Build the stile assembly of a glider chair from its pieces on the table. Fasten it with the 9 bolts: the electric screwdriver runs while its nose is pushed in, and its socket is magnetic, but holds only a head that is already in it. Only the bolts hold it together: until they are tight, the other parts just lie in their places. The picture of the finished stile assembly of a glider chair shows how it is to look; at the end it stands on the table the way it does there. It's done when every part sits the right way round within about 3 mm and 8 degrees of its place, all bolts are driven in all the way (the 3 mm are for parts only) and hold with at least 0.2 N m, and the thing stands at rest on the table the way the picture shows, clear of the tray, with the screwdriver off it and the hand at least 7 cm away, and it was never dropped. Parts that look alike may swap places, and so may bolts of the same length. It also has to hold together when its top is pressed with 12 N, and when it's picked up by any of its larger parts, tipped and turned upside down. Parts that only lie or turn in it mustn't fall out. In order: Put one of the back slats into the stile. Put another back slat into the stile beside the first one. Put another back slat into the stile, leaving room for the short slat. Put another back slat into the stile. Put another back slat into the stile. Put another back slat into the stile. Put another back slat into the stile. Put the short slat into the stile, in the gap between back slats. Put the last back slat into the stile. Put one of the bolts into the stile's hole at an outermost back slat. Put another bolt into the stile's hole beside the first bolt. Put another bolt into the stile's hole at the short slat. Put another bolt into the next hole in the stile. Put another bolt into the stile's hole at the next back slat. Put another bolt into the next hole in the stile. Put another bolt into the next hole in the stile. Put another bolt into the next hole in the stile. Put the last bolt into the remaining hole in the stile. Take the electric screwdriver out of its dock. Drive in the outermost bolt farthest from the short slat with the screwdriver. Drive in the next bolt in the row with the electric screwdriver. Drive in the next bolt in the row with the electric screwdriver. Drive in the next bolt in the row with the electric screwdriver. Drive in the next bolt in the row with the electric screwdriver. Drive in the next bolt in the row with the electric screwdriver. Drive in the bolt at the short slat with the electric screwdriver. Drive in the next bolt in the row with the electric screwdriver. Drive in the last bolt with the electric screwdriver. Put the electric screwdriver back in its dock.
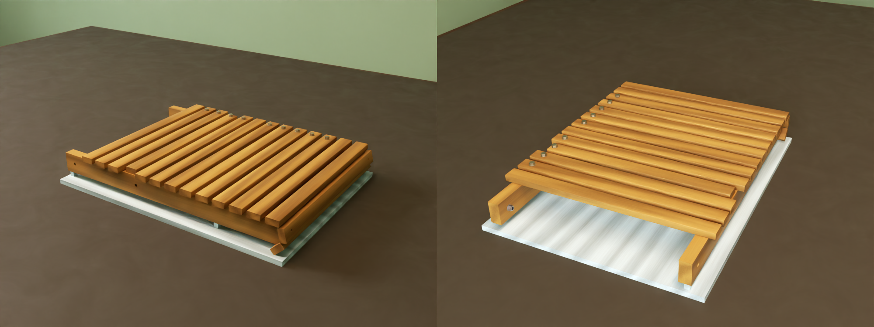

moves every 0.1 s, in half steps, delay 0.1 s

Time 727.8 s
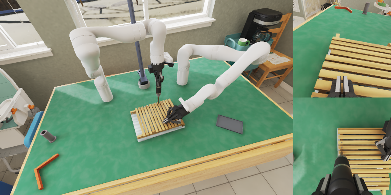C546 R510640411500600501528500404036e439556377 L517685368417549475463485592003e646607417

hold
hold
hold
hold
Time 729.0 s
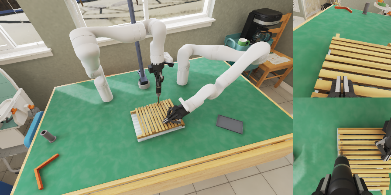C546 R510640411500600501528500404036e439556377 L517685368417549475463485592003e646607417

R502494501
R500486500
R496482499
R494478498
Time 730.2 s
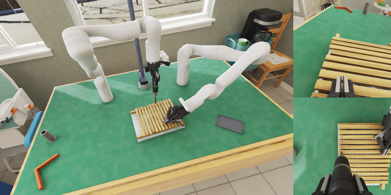C546 R504636409500600501528501404036e433554376 L517685368417549475463485592003e646607417

R502506501
R502506501
R502504501
R500506500
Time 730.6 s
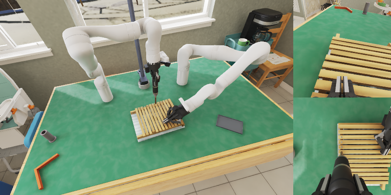C546 R504637409500600501528500404036e433554376 L517685368417549475463485592003e646607417

R500508500
hold
R500508500
R498508499
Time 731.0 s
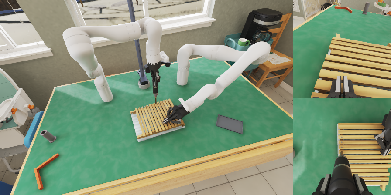C546 R505638409500600501528500404036e434554376 L517685368417549475463485592003e646607417

R498508499
hold
R500508500 L500502500
L500498500
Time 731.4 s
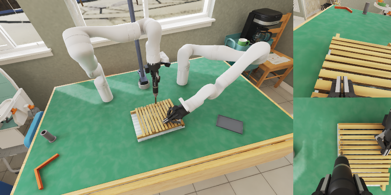C546 R505638409500600501528500404036e433555376 L517685368417549475463485592003e646607417

R500508500 L494494498
L485490496
L478492496
L479498494
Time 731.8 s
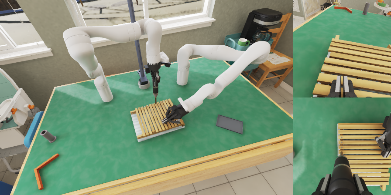C546 R505638409500600501528500404036e434555376 L515683368417549475463485592003e644605416

R500508500 L483506495
L490510497
R500508500 L498510499
L500508500
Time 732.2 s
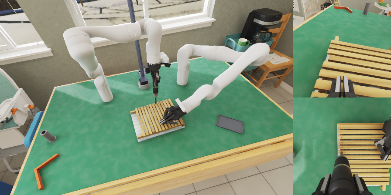C546 R505638409500600501528501404036e434555376 L512685367417550475463485592003e642606412

R498508499 L501506498
hold
R498508499
hold
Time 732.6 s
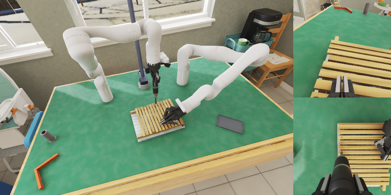C546 R505639409500600501529500404036e434555376 L512685367417549475463485592003e642607412

hold
hold
R498508499
hold
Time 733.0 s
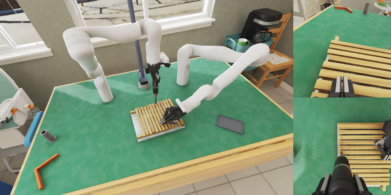C546 R505639409500600501529500404036e434555376 L512685367417549475463485592003e642607412

L500506500
R498508499
hold
hold
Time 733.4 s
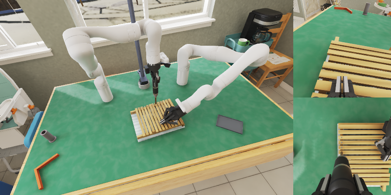C546 R505639409500600501529500404036e433555376 L512685367417549475463485592003e642607412

R500508500
hold
hold
R500510500
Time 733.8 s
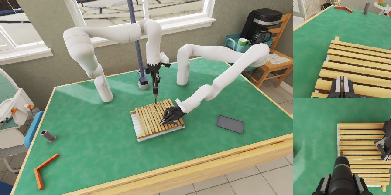C546 R505639409500600500529500404036e434555376 L512685367417549475463485592003e642607412

hold
hold
R498508499
hold
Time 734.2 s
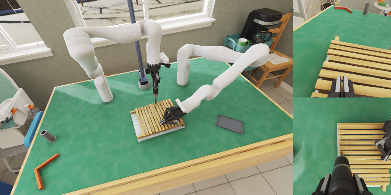C546 R505639409500600500529500404036e434555376 L512685367417549475463485592003e642607412

hold
hold
hold
hold
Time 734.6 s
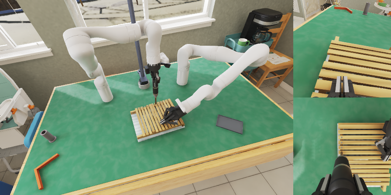C546 R505639409500600500529500404036e434555376 L512685367417549475463485592003e642607412

R499508498
hold
R499510498
hold
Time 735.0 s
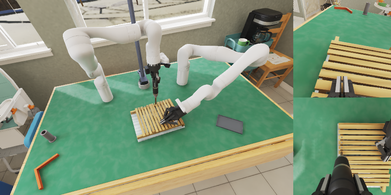C546 R505639409500600501529501404036e434555375 L512685367417549475463485592003e642607412

hold
hold
hold
hold
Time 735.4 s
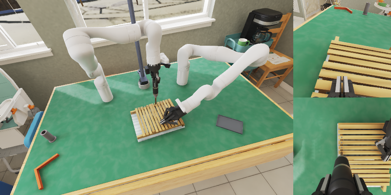C546 R505640409500600501529501404036e434555375 L512685367417549475463485592003e642607412

hold
hold
hold
hold
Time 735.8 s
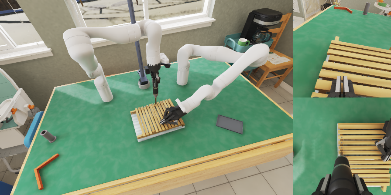C546 R505640409500600501529501404036e434555375 L512685367417549475463485592003e642607412

hold
hold
hold
hold
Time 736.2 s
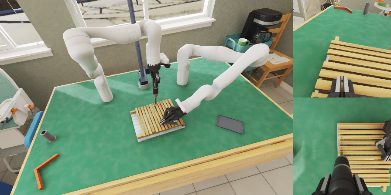C546 R505640409500600501529501404036e434555375 L512685367417549475463485592003e642607412

hold
hold
hold
hold
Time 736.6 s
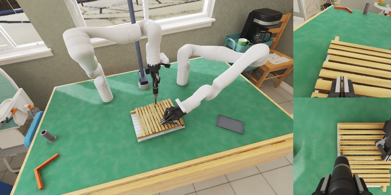C546 R505640409500600501529501404036e434555375 L512685367417549475463485592003e642607412

R500506500
R500502500
R500494500
R500488500
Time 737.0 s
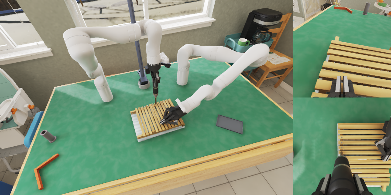C546 R505639409500600501529501404036e434555376 L512685367417549475463485592003e642607412

R498482499
R494476500
R488478499
R483490493
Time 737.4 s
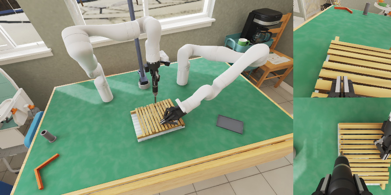C546 R504636409500600501529501404036e433554376 L512685367417549475463485592003e642607412

R481494495
R479498494
R483500495
R487504494
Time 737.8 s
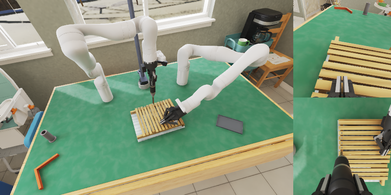C546 R500635408500600501528500404036e428552376 L512685367417549475463485592003e642607412

R494504498
R498506499
R500506500
R500506500
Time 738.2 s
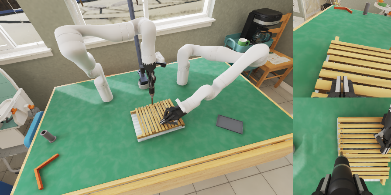C546 R498637407500600501528501404036e427552376 L512685367417549475463485592003e642607412

R500504500
R500508500
Re503508490
R499508502
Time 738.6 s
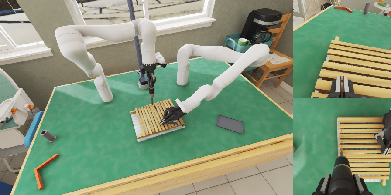C546 R499637407500600501528501404036e427553376 L512685367417549475463485592003e642607412

hold
R498506499
L500502500
R499502498 L498498499
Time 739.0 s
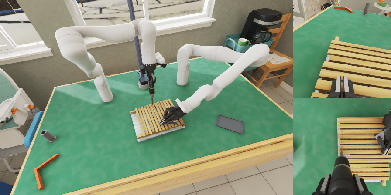C546 R499638408501600501528500404036e427553375 L512685367417549475463485592003e642607412

R498498499 L492494498
R498496499 L483488495
R500498500 L473490492
R502498499 L465494490
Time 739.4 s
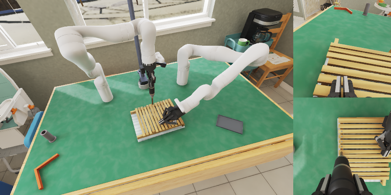C546 R499637408501600501528500404036e427553375 L510683366417549475463485592003e641605411

R504498501 L463500490
R504498501 L468502489
R504498501 L479506494
R504500501 L487510496
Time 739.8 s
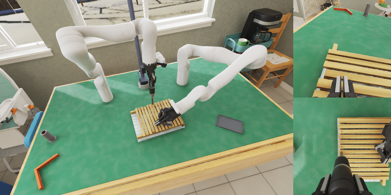C546 R499637408500600501528501404036e428553375 L503683364417550475463485592003e635605405

L497512497
R502502501 L498508499
L500504500
R500504500
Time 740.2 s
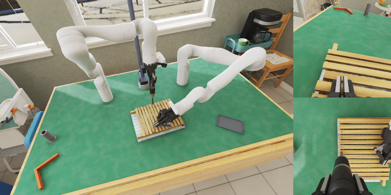C546 R500637408500600501528501404036e428553375 L502685363417549475463485592003e634607403

R500506500
R500506500
R500506500
R500508500
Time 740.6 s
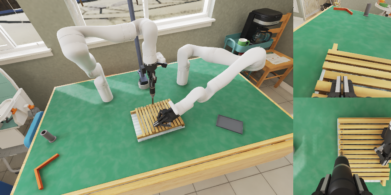C546 R500638408500600501528501404036e429553375 L502685363417549475463485592003e634607403

hold
R502508501
R500508500
R501508498
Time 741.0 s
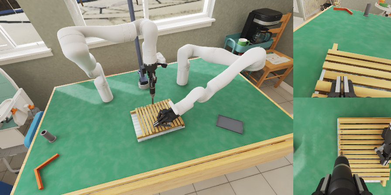C546 R500638408500600500528500404036e429553375 L502685363417549475463485592003e634607403

R501508498
hold
R498508499
R498510499
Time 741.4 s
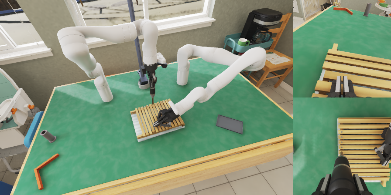C546 R500638408500600501528501404036e429554375 L502685363417549475463485592003e634607403

hold
hold
hold
hold
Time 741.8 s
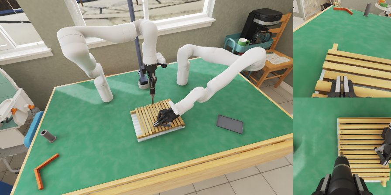C546 R500638408500600500528501404036e429554375 L502685363417549475463485592003e634607403

hold
R501512498
hold
hold
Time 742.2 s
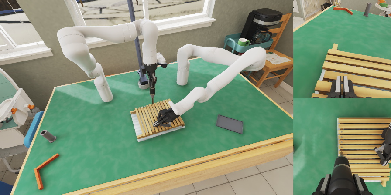C546 R500638408500600501528501404036e429554375 L502685363417549475463485592003e634607403

hold
hold
hold
R498514499
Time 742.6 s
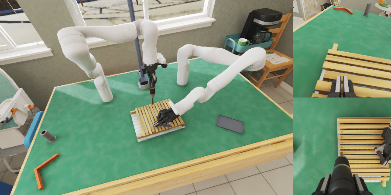C546 R500638408500600500529501404036e429554375 L502685363417549475463485592003e634607403

hold
hold
hold
R500516500
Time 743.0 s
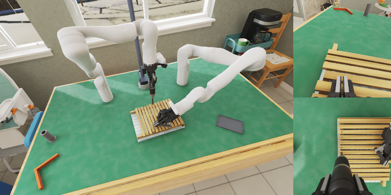C546 R500638408500600500528500404036e429554375 L502685363417549475463485592003e634607403

R501516498
hold
hold
hold
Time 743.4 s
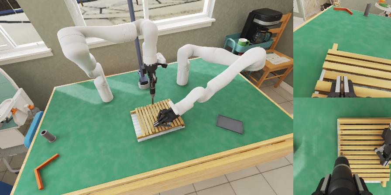C546 R500638408500600501528501404036e429554375 L502685363417549475463485592003e634607403

hold
R496518499
hold
hold
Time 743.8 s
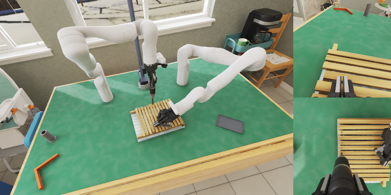C546 R500638408500600500528500404036e429554375 L502685363417549475463485592003e634607403

hold
hold
hold
hold
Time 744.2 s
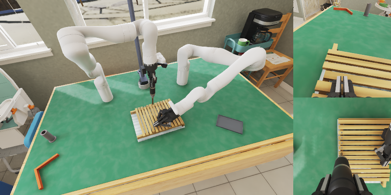C546 R500638408500600501528501404036e429553375 L502685363417549475463485592003e634607403

hold
hold
R497520497
R497520497
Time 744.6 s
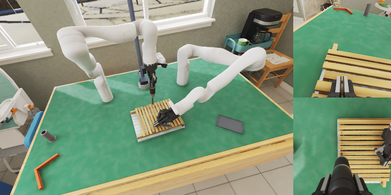C546 R500638408500600500528500404036e429553375 L502685363417549475463485592003e634607403

hold
hold
hold
hold
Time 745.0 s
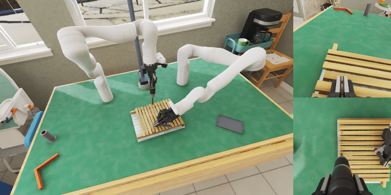C546 R500638408501600500528500404036e429553375 L502685363417549475463485592003e634607403

hold
hold
hold
hold
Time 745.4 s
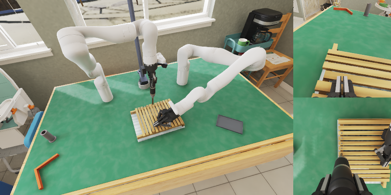C546 R500638408501600501528501404036e429554375 L502685363417549475463485592003e634607403

hold
hold
hold
hold
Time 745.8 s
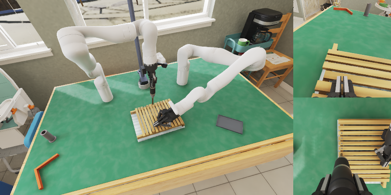C546 R500638408501600501529500404036e429553375 L502685363417549475463485592003e634607403

hold
hold
hold
hold
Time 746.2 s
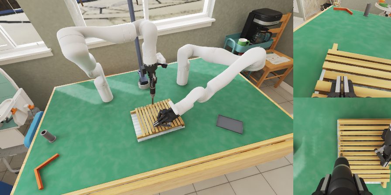C546 R500638408501600501528500404036e429554375 L502685363417549475463485592003e634607403

R497516497
R497514497
R497510497
R496504499
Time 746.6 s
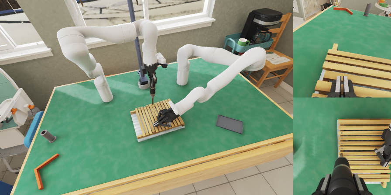C546 R500638408501600501528501404036e429554375 L502685363417549475463485592003e634607403

R496498499
R498494499
R498496499
R498496499
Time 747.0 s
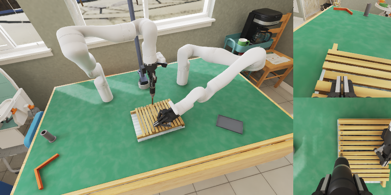C546 R500637408501600501529500404036e428553375 L502685363417549475463485592003e634607403

R498496499
R496496499
hold
R498500499
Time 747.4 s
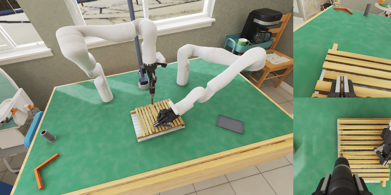C546 R500637408501600501528500404036e428553375 L502685363417549475463485592003e634607403

R500502500
R501502498
R499504498
R498506499499500502500
